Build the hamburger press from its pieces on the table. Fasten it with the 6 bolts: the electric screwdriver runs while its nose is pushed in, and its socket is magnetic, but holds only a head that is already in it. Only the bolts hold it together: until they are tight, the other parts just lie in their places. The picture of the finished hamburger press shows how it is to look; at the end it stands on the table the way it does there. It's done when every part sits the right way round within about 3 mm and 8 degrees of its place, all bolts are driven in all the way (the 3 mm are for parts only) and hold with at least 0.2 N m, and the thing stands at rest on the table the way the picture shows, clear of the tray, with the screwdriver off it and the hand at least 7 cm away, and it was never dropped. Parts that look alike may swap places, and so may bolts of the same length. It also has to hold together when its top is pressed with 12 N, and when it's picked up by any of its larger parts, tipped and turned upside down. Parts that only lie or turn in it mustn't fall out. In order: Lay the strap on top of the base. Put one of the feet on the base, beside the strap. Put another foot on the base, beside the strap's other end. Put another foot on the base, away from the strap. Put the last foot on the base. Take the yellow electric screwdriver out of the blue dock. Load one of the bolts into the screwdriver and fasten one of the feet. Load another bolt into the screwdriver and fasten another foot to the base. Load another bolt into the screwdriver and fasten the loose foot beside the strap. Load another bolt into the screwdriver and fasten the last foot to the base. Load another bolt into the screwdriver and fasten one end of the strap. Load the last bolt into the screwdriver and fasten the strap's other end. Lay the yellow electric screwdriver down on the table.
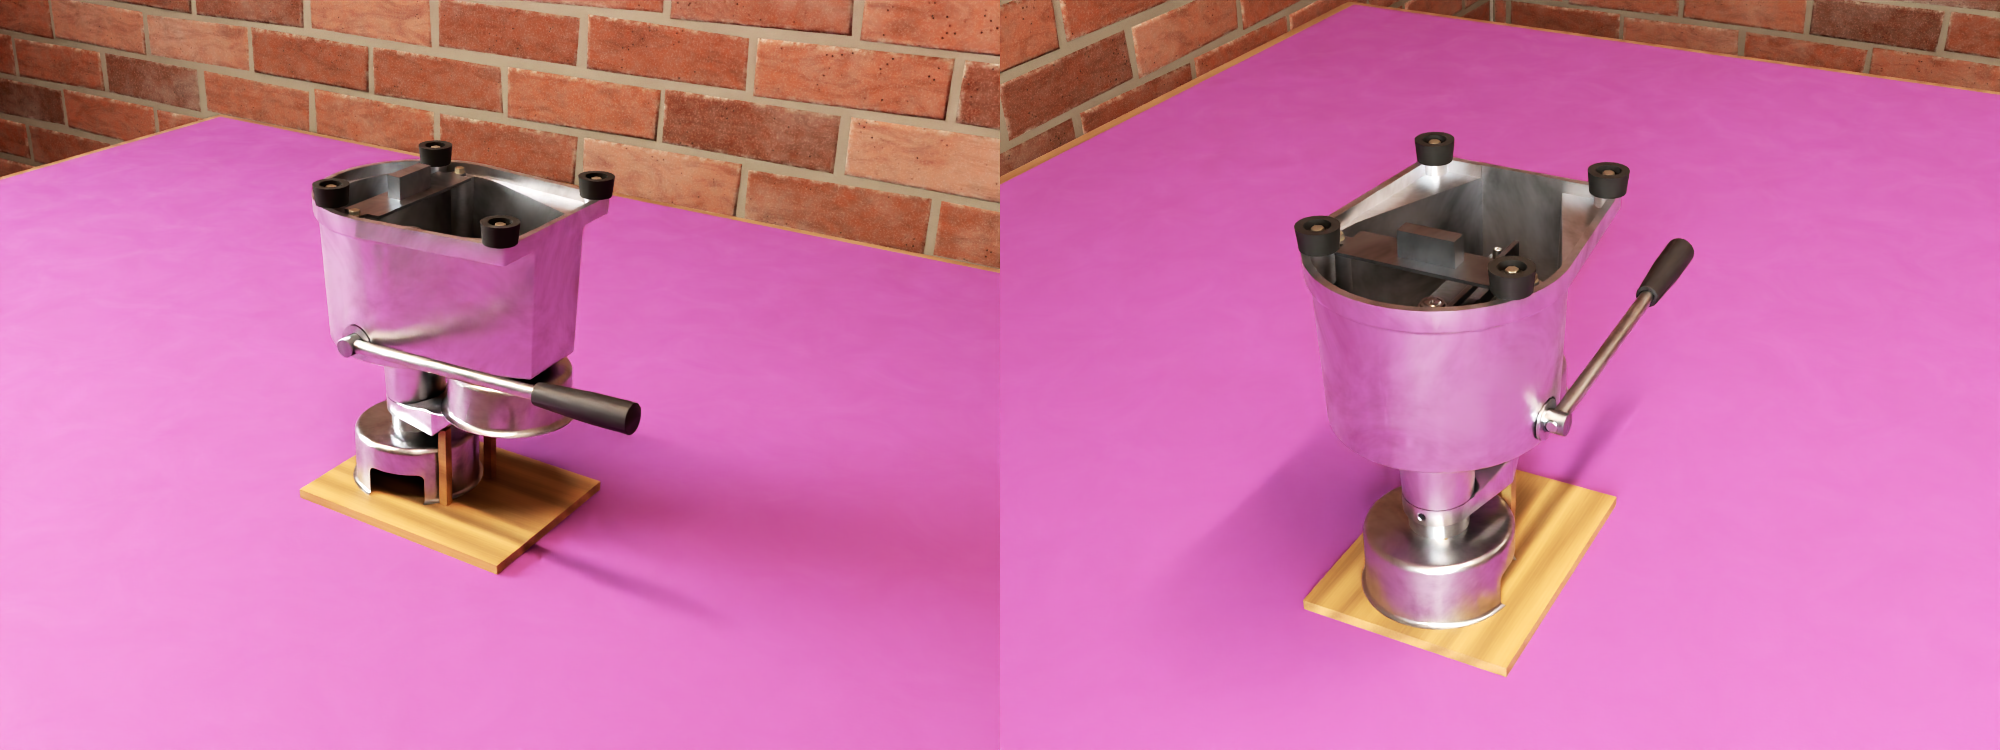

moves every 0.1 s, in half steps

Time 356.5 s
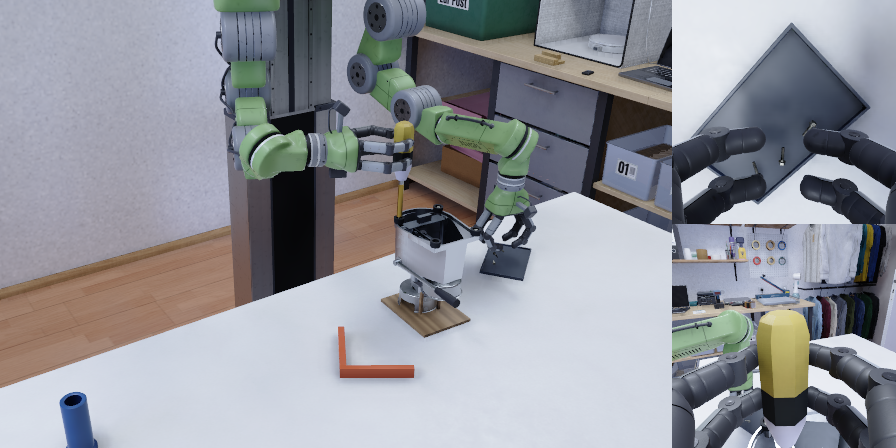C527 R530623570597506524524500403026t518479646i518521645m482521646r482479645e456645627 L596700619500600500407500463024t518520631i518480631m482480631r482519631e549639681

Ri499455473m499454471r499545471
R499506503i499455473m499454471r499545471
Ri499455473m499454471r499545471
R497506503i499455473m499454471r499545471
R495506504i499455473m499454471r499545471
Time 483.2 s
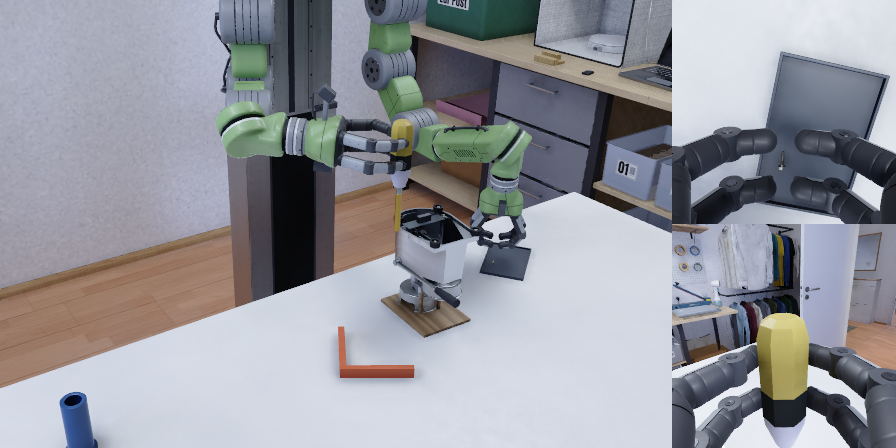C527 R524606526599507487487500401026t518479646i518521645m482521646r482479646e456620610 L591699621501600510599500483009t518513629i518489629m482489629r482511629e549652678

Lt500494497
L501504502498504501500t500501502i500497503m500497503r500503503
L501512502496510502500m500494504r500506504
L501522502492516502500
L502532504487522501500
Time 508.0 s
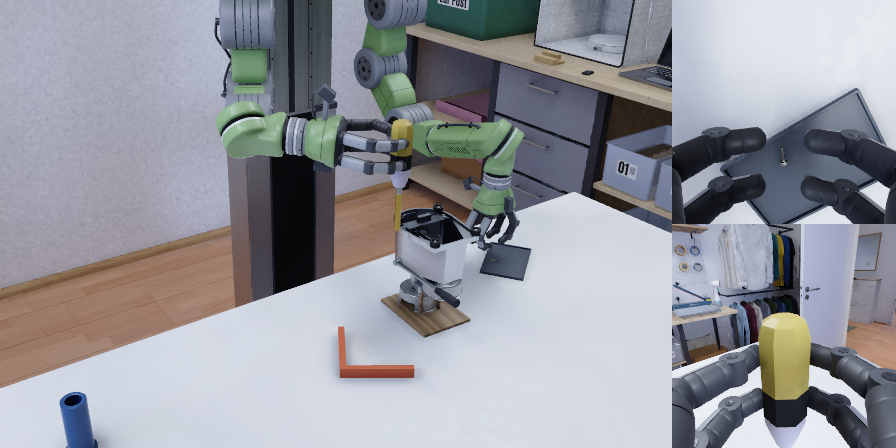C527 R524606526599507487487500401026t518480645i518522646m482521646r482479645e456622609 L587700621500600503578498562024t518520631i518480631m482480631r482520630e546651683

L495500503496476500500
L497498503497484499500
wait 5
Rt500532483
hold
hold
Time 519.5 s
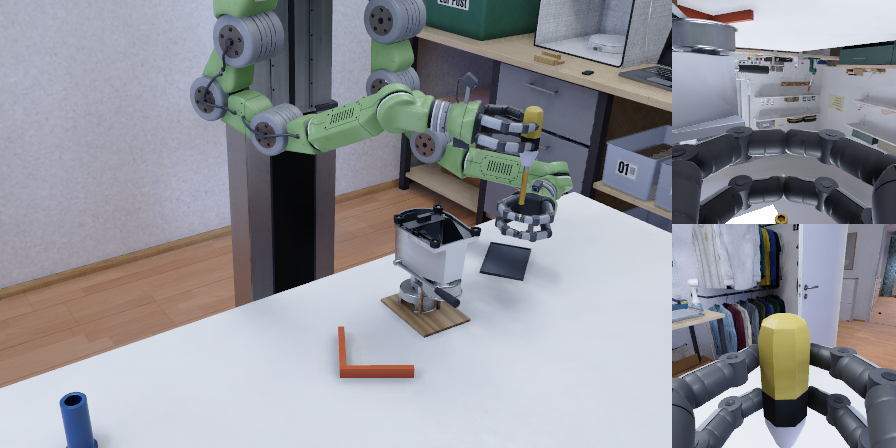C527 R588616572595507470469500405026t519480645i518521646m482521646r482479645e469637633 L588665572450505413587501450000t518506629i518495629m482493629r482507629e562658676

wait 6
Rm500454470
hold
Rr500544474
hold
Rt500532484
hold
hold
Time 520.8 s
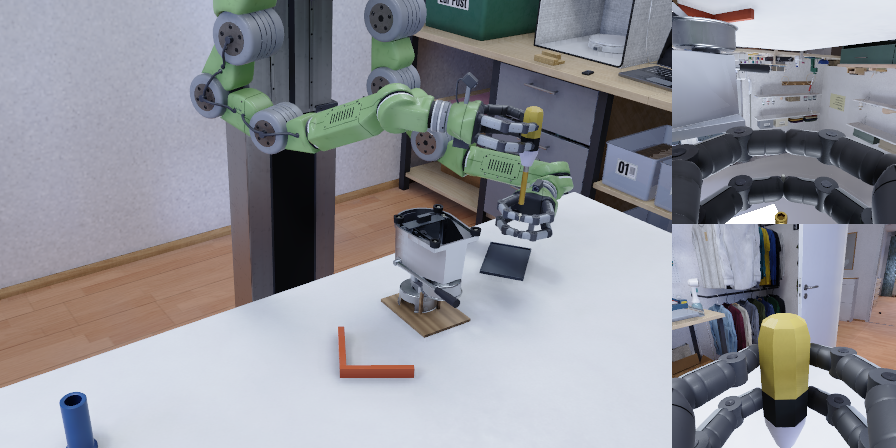C527 R588615572595507470470500405026t519479646i518521646m482521646r482479645e469636633 L589665572450505413587501450000t518506629i518495629m482493629r482507629e562656676

R498498501500496500500 L498498501500504500500
R498498501500490500500e509512487 L498498501499510498500
R498498501500484500500 L500498500499516498500e528484476
R500496500500480500500e518522476 L500500500500518500500
R500492500499482498500 L500496500500516500500e534472473
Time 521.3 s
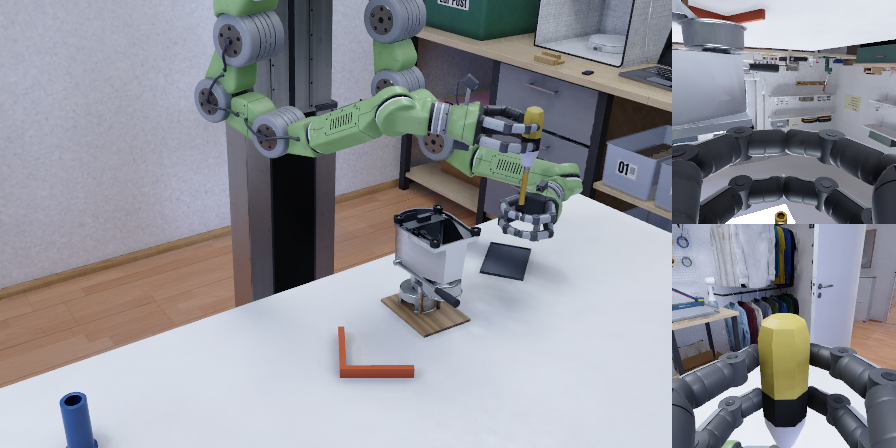C527 R588614572598507479479500402026t519479646i518521646m482521646r482479645e471638630 L589664572442505419581500442000t518506629i518495629m482493629r482507629e567655672

R498500501500486500500e513518481 L498502501500514500500
Le517478485
Re504510494
L498492501500500500500e503488497
hold
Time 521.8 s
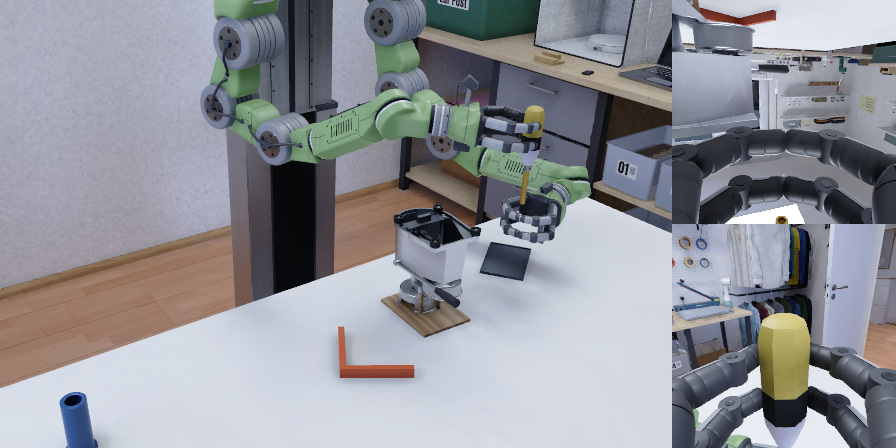C527 R588615572599507485485500401026t519479646i518521646m482521646r482479645e472640628 L589665572437504422578501437000t518506629i518495629m482493629r482507629e570652670

hold
hold
hold
hold
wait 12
R496500502500502500500
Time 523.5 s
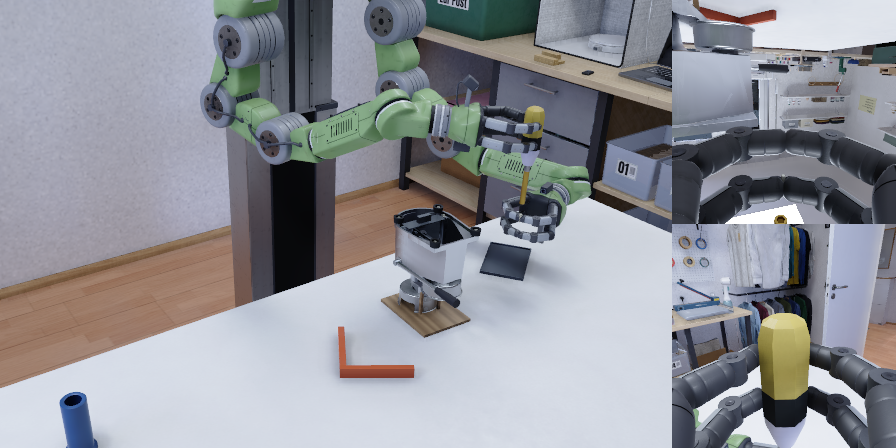C527 R588615572599507485485500401026t519479646i518521646m482521646r482479645e472640628 L589665572437504422578501437000t518506629i518495629m482493629r482507629e570652670

R499510503500516500500e493512514
R500518504500528500500
R499516507499530498500e491520524
R498508505499524498500 Le502492499
R497506503e499514507
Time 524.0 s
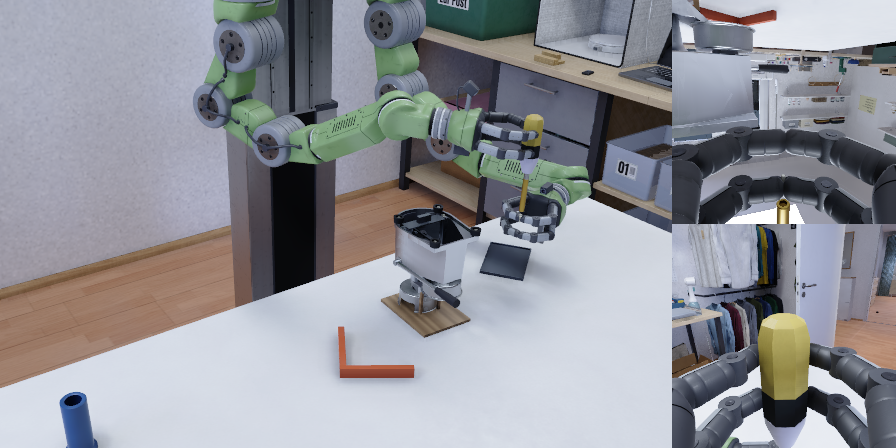C527 R588619572594507467467500406026t519479646i518521645m482521646r482479645e470643633 L589665572437504422578501437000t518506629i518495629m482493629r482507629e570653670

R497500503499504498500 Le503488497
Re504512498
Le503488497
hold
hold
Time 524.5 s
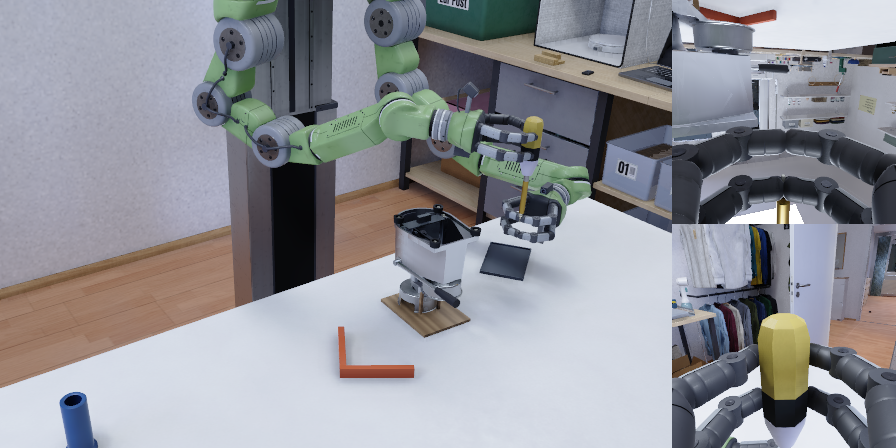C527 R588619572593506465465500406026t519479646i518521645m482521646r482479645e469643634 L589664572437504422578501437000t518506629i518495629m482493629r482507629e570652670

hold
hold
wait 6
R496500502
R496504500
R496506500
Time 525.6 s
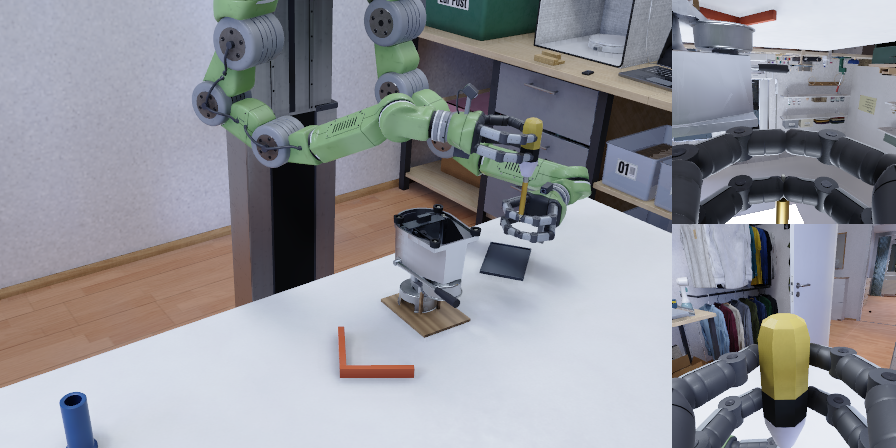C527 R588620572593507465465500406026t519479646i518521645m482521646r482479645e469644634 L589665572437504422578501437000t518506629i518495629m482493629r482507629e570652670

R498504501
R498502501m500454471
R499500498
R500500500
R499500503
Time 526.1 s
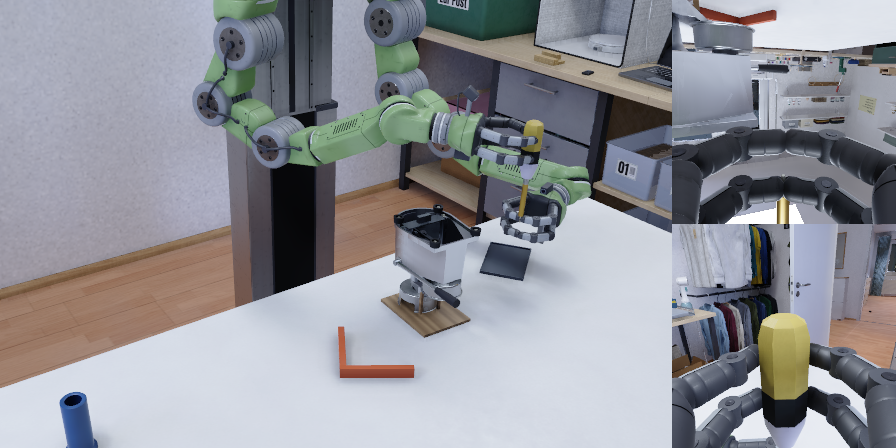C527 R589621572593507465465500406026t519479646i518521646m482521646r482479645e469644634 L589665572437504422578501437000t518506629i518495629m482493629r482507629e570652670

R498500505
R496500506
hold
R495498504
R495498503500500500500
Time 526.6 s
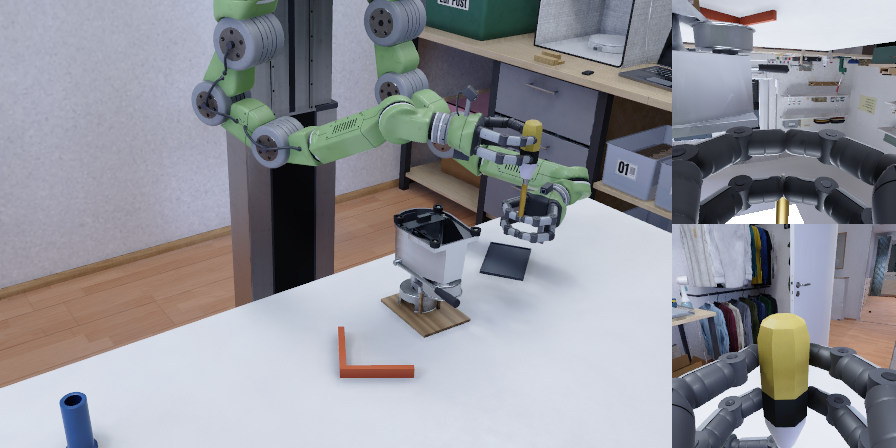C527 R588621572593507465465500406026t519479646i518521645m482521646r482479645e469644634 L589665572437504422578501437000t518506629i518495629m482493629r482507629e570652670

R494498501
R493498499
R495498498
R497498497
R499498498
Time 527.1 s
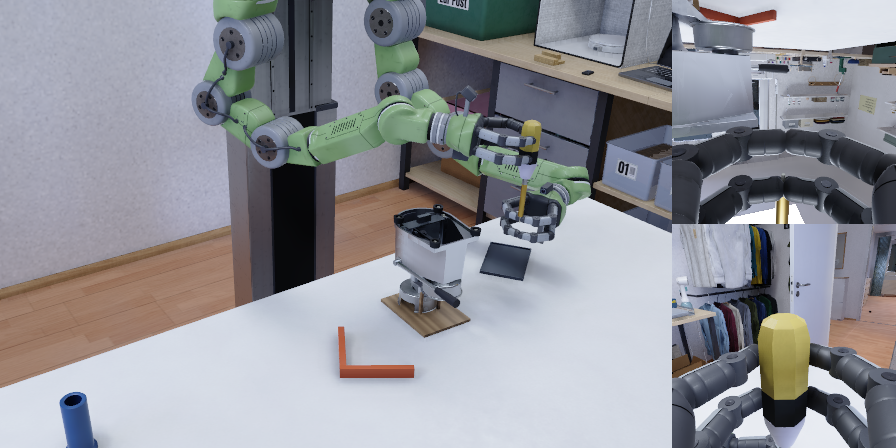C527 R588621572593507465465500406026t519479646i518521645m482521646r482479646e469644634 L589665572437504422578501437000t518506629i518495629m482493629r482507629e570652670

R502498499
hold
R501498502
R500498504
R497498503
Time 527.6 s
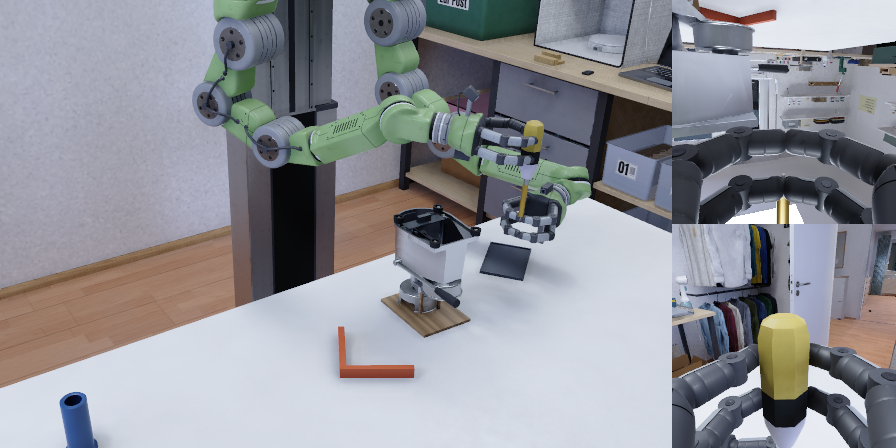C527 R589621572593507465465500406026t519479646i518521645m482521646r482479646e469644634 L589665572437504422578501437000t518506629i518495629m482493629r482507629e570652670

R495500503500498500500
R496502500500484500500
R497500497500476500500
R497500499500496500500
R497500503500524500500
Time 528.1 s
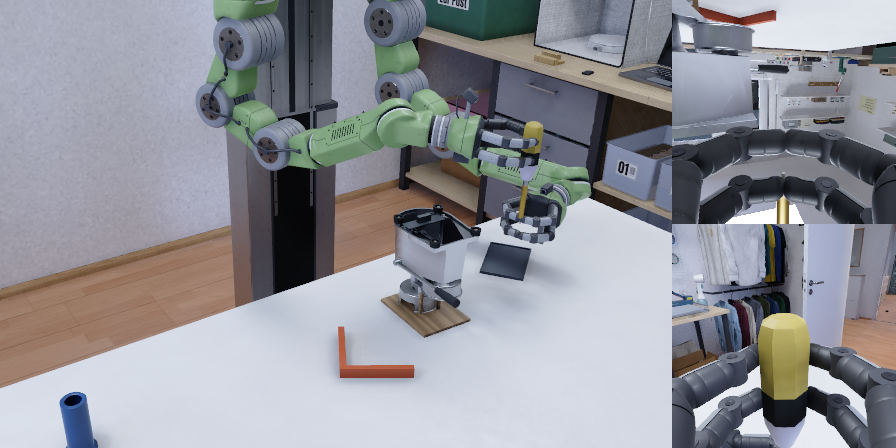C527 R588622571595508470470500405026t519479646i518521645m482521646r482479646e470645632 L589665571437504422578501437000t518506629i518495629m482493629r482507629e570652670

R498500510500538500500e492492526
R498496510497528499500
R497496503499498498500e503508497
R497498497499480498500
L497498499
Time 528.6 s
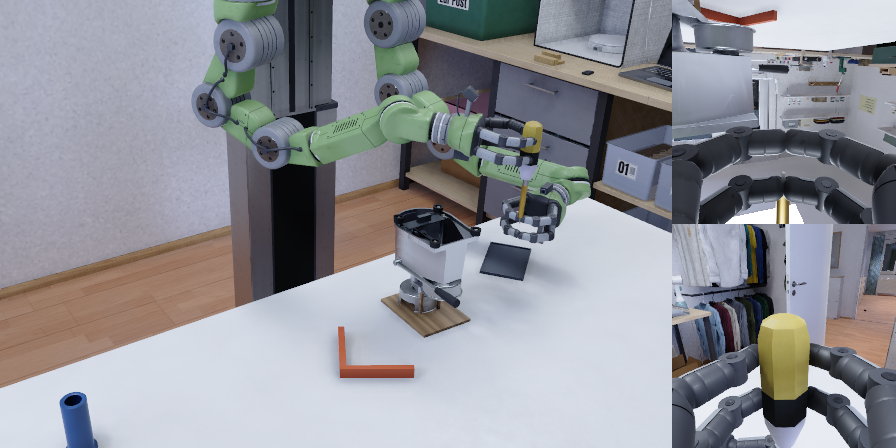C527 R588622572593507464464500407026t519479646i518521645m482521646r482479646e469645634 L589665572437504422578501437000t518506629i518495629m482493629r482507629e570653670

R496496500
R495496504500498500500
hold
hold
hold
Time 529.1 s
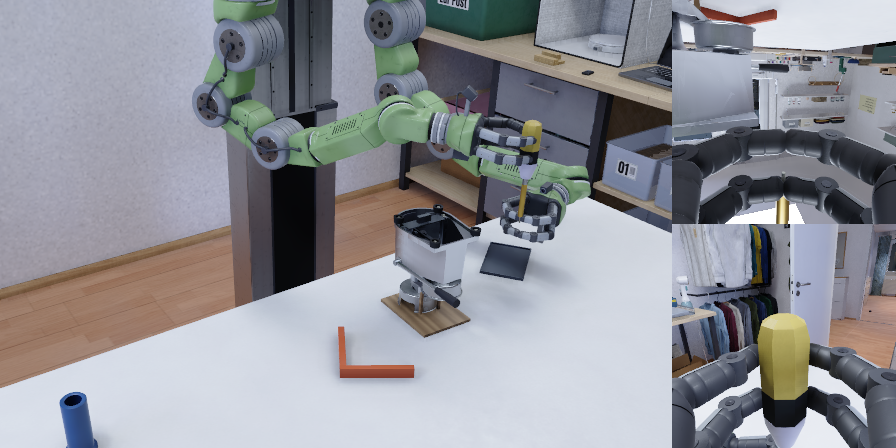C527 R588621572593507465465500406026t519479646i518521645m482521646r482479646e469645634 L589664572437504422578501437000t518506629i518495629m482493629r482507629e570653670

hold
R498498501
hold
Li500505497m500507496r500493496
Lt500497499i500504498m500506497r500495497
Rr501544473 L496500502t500498499i500503499m500504498r500496498
Rm501454471r501544473 L498502501t500499499i500502499r500497498
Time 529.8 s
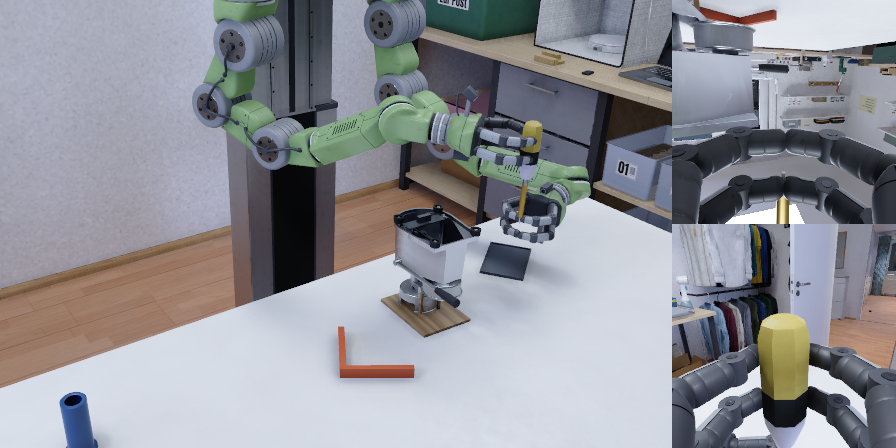C527 R588622572593507465465500406026t519479646i518521645m482521646r482479646e469645634 L589665572437504422578501437000t518506630i518494629m482493629r482507630e570653670

Rm501454471 L498504501t500499499i500501499m500503498
Rm501454471 L496510502m500502499r500498499
Rr501544473 L496518502i500501499
Rm501454471 L496524502t500499500
Rm501454471 L497526503i500501500
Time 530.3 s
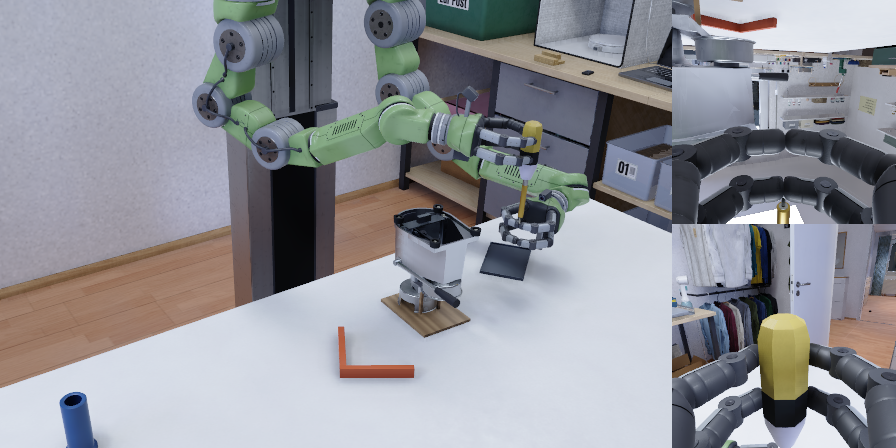C527 R588622572593507465465500406026t519479646i518521645m482521646r482479646e469645634 L588669572437504422578501437000t518507630i518494629m482494629r482506629e570653670

Rm501454471r501544473 L497516503i500502500
Rm501454471r501544473 L498506501
Rm501454471r501544473 Lt500498499
Rm501454471r501544473
Rm501454471r501544473
Rm501454471r501544473
Rm501454471r501544473
Rm501454471r501544473
Rm501454471r501544473
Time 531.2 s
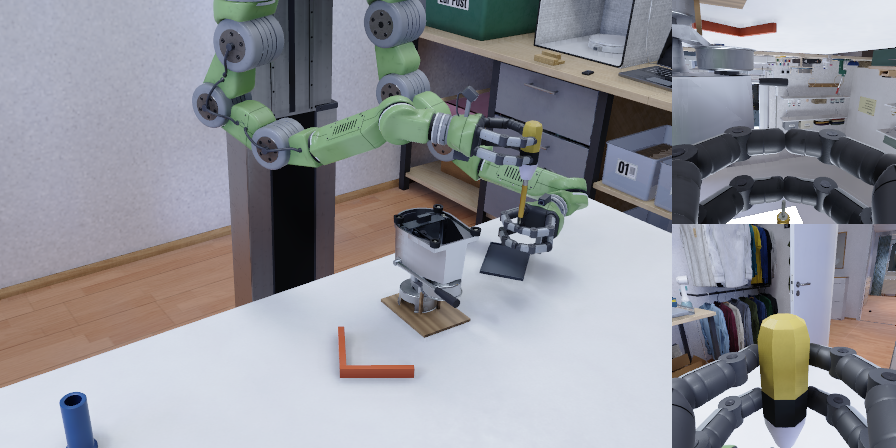C527 R588622572593507465465500406026t519479646i518521645m482521646r482479646e469645634 L589671572437504422578501437000t518507630i518494630m482494629r482506629e570653669

Rm501454471r501544473
Rm501454471r501544473
Rm501454471r501544473
Rm501454471r501544473
Rm501454471r501544473
Rm501454471r501544473
Rm501454471r501544473
Rm501454471r501544473
Rm501454471r501544473
Rm501454471r501544473
Rm501454471r501544473
Rm501454471r501544473
Rm501454471r501544473
Rm501454471r501544473
Rm501454471r501544473
R496496502m501454471r501544473 L500496504502500499500t500499499i500501499m500501500r500499500
R493490499500498500500m501454471r501544473 L505492511505498496500t500505500i500495500m500495501r500505501
R485482496503494503500i501455471m501454471r501544474 L514484520507494492500t500513501i500486500m500486501r500514501
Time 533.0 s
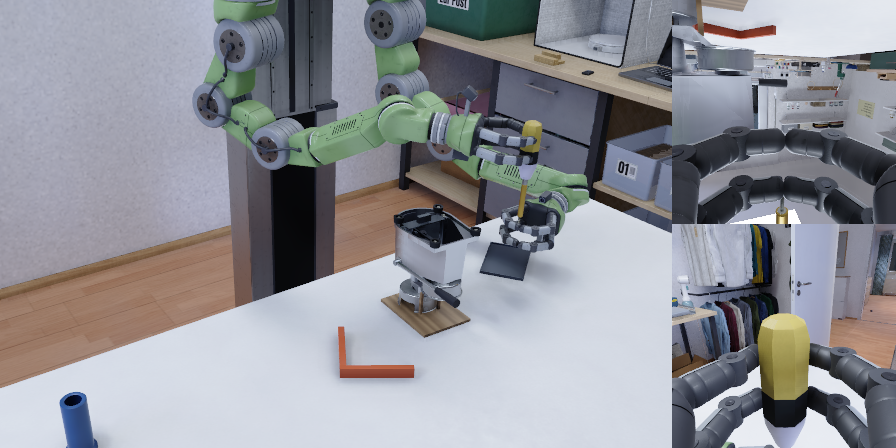C527 R588621572594507466466500406026t519479646i518521645m482521646r482479646e469645634 L590670573438507422578501438001t518509630i518492630m482492630r482508630e570653670

R469474490508488503500m501454471r501544473e501498484 L525474535512488488500t500517501i500482501m500482501r500518501
R452470487511480506500i501455470m501454471r501544473 L535464548519484484500t500514501m500485501r500515501
R432468481511470506500i501455470m501454471r501544473 L545456559524480480500
R417468479513462505500i501455471m501454471r501544473e499496454 L550450565527478477500
R408474478510462502500i501455471m501454471r501544473 L551450567528476476500
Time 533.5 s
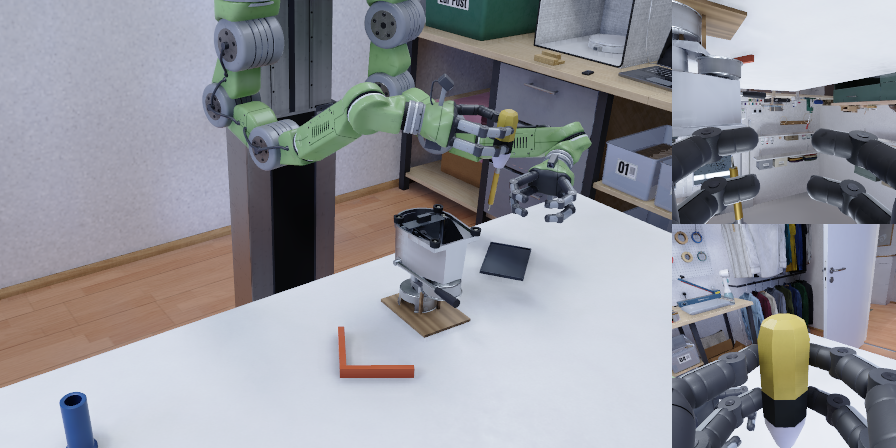C527 R572614568598514490489509401025t519479646i518521645m482521646r482479646e468643628 L601661587456532416588497452034t518525631i518475631m482476631r482525631e566653679

R405482480504466500500i501455471m501454471r501544473 L551450567530474475500
R403488485500470496500i501455471m501454471r501544473 L551450567530474475500
R402492493497472495500i501455471m501454471r501544473 L550450570529474473500
R400496498495476494500i501455471m501454471r501544473 L550450570528472474500e495468513
R402498501493478494500i501455471m501454471r501544473e476504487 L546452567528472474500
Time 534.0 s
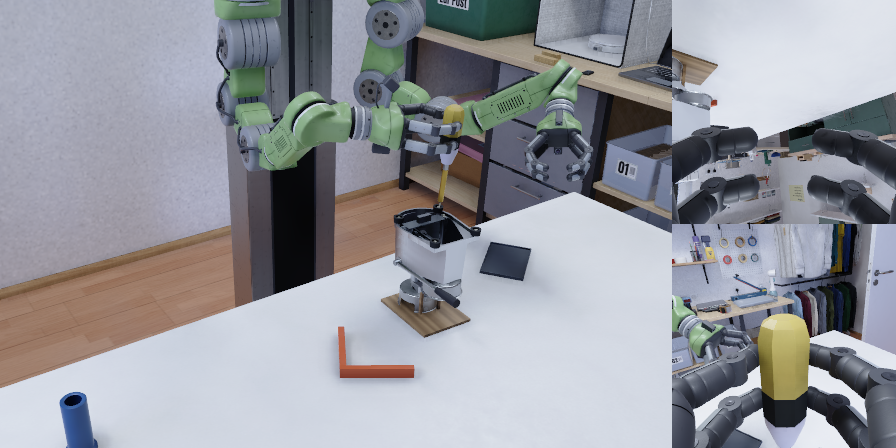C527 R547612565599510514513507401025t519479646i518521645m482521646r482479646e462642621 L616649605487560421596486474035t518525631i518475631m482475631r482525631e563647685

R406504502492482493500i501455471m501454471r501544473 L543458559525474477500
R419510500492484493500t500532483i501455471m501454471r501544473 L535468548522478481500
R438508500495488494500i501455471m501454471r501544473 L526474532516484486500
R456510500497490497500i501455471m501454471r501544473 L515484522509490491500
R477510502i501455471m501454471r501544473 L505492511505496496500
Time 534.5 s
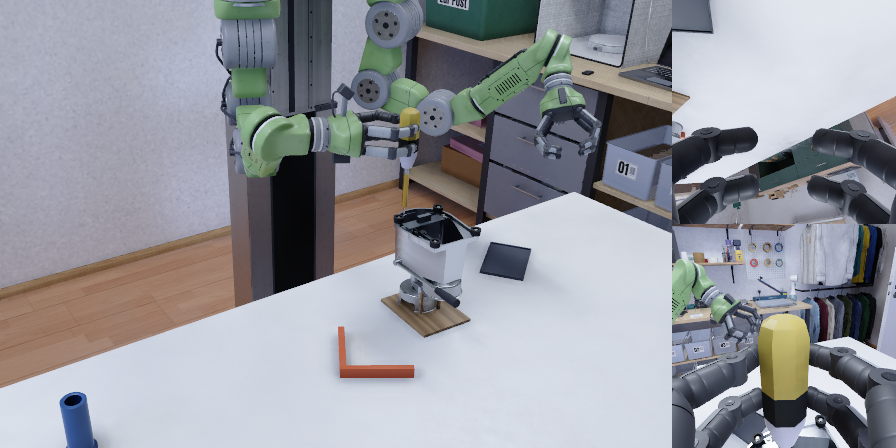C527 R530614565597507524524501403025t519479646i518521645m482521646r482479645e458644620 L623642615507571430596476486035t518525631i518475631m482475631r482525631e564643686

R490508502i501455471m501454471r501544473
Ri501455471m501454471r501544473
Ri501455471m501454471r501544473
Ri501455471m501454471r501544473
Ri501455471m501454471r501544473 L499498503
R497498503499500498500i501455471m501454471r501544473
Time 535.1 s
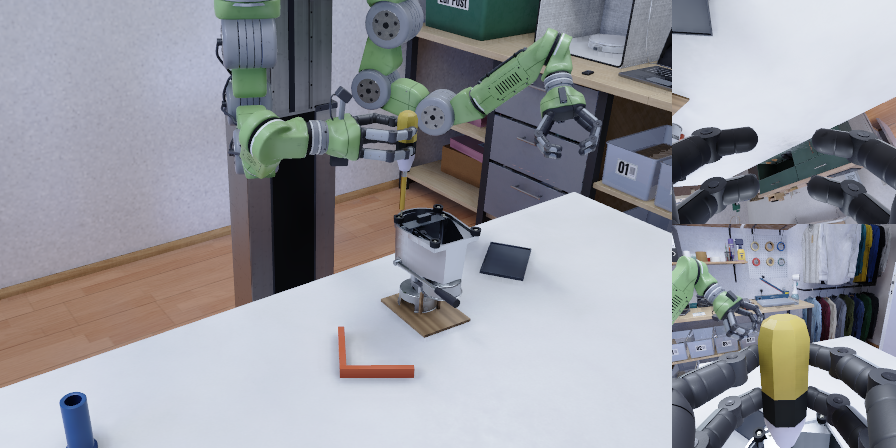C527 R530615566597507524524501403025t519479646i518521645m482521646r482479645e457644620 L624642615508572431596476486035t518525631i518475631m482475631r482525631e564643686

Ri501455471m501454471r501544473
Ri501455471m501454471r501544473
Ri501455471m501454471r501544473
R498498501i501455471m501454471r501544473
Ri501455471m501454471r501544473
Ri501455471m501454471r501544473
R501498502i501455471m501454471r501544473
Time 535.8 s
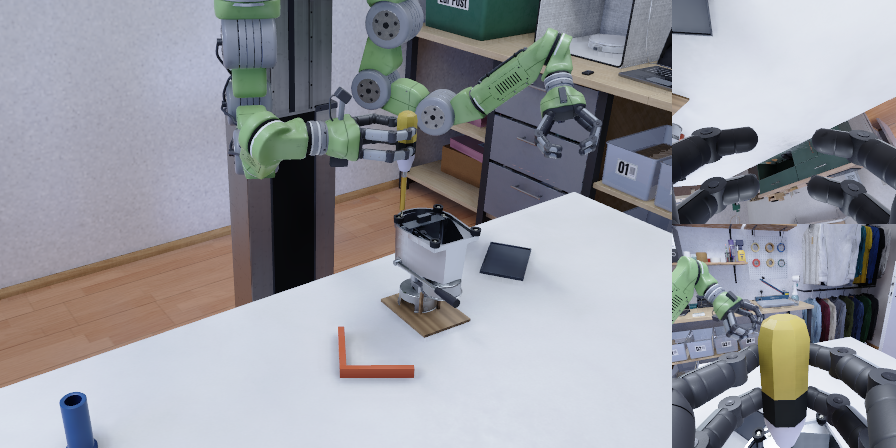C527 R530616566597506524524501403025t519479646i518521645m482521646r482479645e457644620 L624642615508572431596476486035t518525631i518475631m482475631r482525631e564643686

R503498503i501455471m501454471r501544473
R504498505i501455471m501454471r501544473
R502502504i501455471m501454471r501544473
R501508502i501455471m501454471r501544473
R501514502i501455471m501454471r501544473
